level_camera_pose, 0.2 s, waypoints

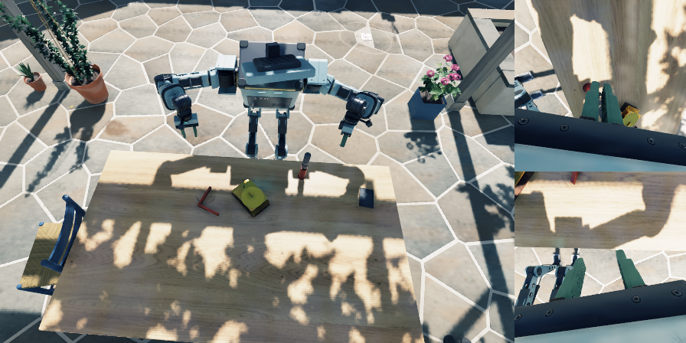R -346 1149 887, 0 99 -13, -98 -3 -18, 47. L 437 1131 819, -9 93 -37, -42 -37 -83, 6. Base. Camera 2187, 0 86 50, 100 0 0
R414787472500599487402497482047 L609783455491593463458463417006 B500500500

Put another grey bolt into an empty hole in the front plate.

L599778453488589456448457426000
